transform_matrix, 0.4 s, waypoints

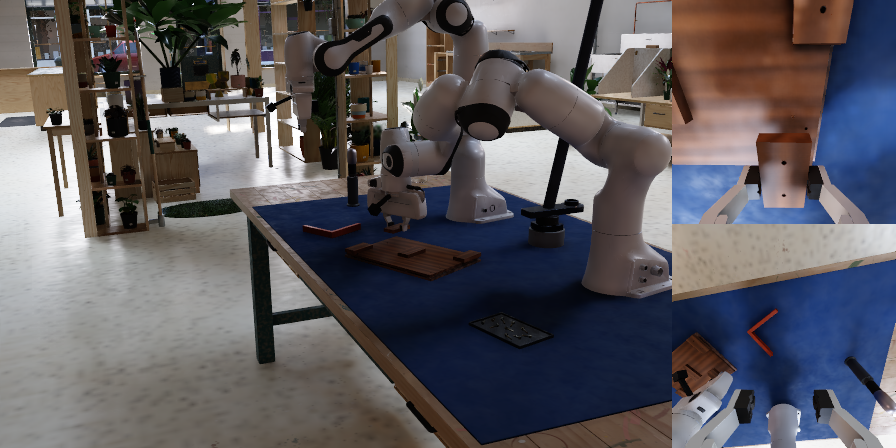R 591 -454 330, 0 0 -100, -17 -99 0, 50. L 400 -159 63, -1 0 -100, 43 -90 -1, 36. Camera 1180 1678 610, -30 -92 -26, -95 32 -3
right matrix: 0.986 -0.167 0.000 0.591 -0.167 -0.986 0.003 -0.454 0.000 -0.003 -1.000 0.330; gripper: 0.050
left matrix: 0.902 0.432 -0.008 0.400 0.432 -0.902 0.004 -0.159 -0.006 -0.007 -1.000 0.063; gripper: 0.036

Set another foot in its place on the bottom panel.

right matrix: 0.987 -0.163 0.000 0.591 -0.163 -0.987 0.003 -0.454 0.000 -0.003 -1.000 0.330
left matrix: 0.895 0.445 -0.006 0.411 0.445 -0.895 -0.002 -0.180 -0.006 -0.001 -1.000 0.038; gripper: 0.030
